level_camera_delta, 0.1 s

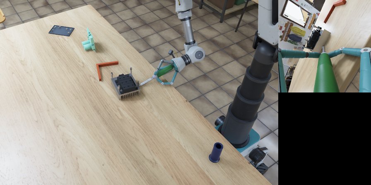R 84 1115 1184, -87 32 -38, 30 95 11, 20, tips 0 -18 165, 14 8 165, -14 8 165. Base. Camera 1141, 1 72 69, 100 -1 0

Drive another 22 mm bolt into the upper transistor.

R496502498500500499485t500518489i483488489m520486484 B500500500
